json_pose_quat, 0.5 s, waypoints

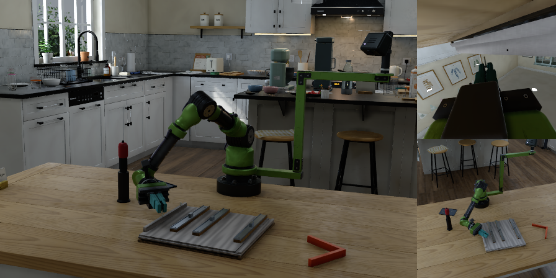R 519 -99 838, 76 63 -16, -63 77 1, 6. Camera 1947 514 1327, -93 -31 -18, -31 95 2
{"arm": {"position": [0.519, -0.099, 0.838], "rotation": [0.607, -0.253, 0.720, 0.222], "gripper": 0.006}}

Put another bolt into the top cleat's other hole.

{"arm": {"position": [0.535, -0.117, 0.833], "gripper": 0.000}}
